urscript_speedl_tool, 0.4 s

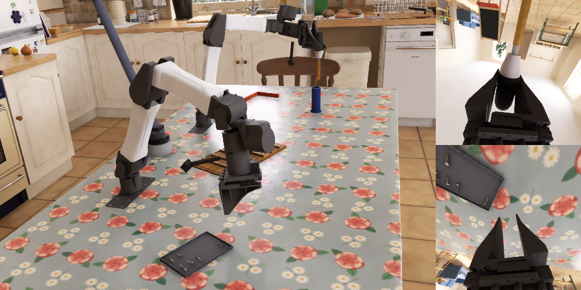R -19 557 946, 8 99 -14, 10 13 99, 30. L 396 343 1804, 80 17 -58, 58 0 81, 36. Camera 1389, -3 38 92, 100 7 0

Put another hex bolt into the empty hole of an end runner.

speedl(in_tool([0.103, -0.158, 0.021, -0.10, 0.10, 0.68]), a=5) # right
rq_move(153) # right
speedl(in_tool([0.053, 0.073, -0.052, -0.21, -0.03, -0.01]), a=5) # left
rq_move(141) # left
